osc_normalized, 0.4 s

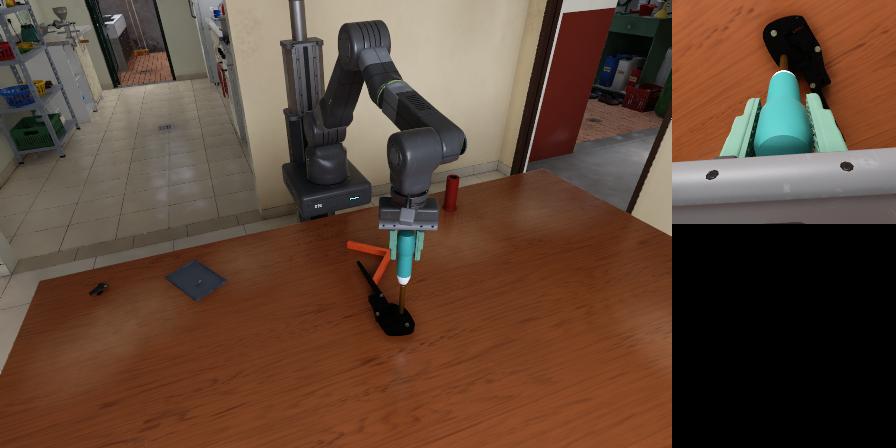R 720 -42 194, -1 0 -100, -43 -90 0, 37. Base. Camera 1305 -374 703, -80 25 -55, 33 94 -4

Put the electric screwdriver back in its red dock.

[0.003, 0.003, 0.176, 0.005, 0.001, 0.188, 0.97, 0.000, 0.000, 0.000]
